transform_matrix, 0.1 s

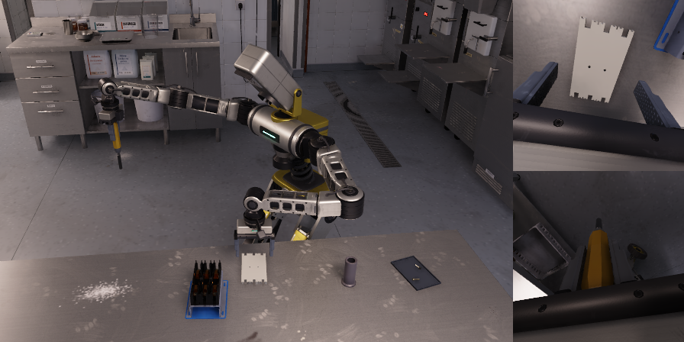R 534 -477 1028, 0 -1 -100, -78 -63 0, 28. L 394 281 848, 0 0 -100, 81 -59 0, 100. Base. Camera 1147 1291 1864, -52 -70 -49, -80 60 0
right matrix: 0.630 -0.777 0.002 0.534 -0.777 -0.630 -0.008 -0.477 0.007 0.004 -1.000 1.028; gripper: 0.028
left matrix: 0.591 0.807 0.002 0.394 0.807 -0.591 -0.004 0.281 -0.002 0.004 -1.000 0.848; gripper: 0.100
base: 0.000 0.000 0.000

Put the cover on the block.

right matrix: 0.630 -0.777 0.002 0.534 -0.777 -0.630 -0.008 -0.476 0.008 0.004 -1.000 1.029; gripper: 0.000
left matrix: 0.591 0.807 0.002 0.395 0.807 -0.591 -0.004 0.282 -0.002 0.004 -1.000 0.838
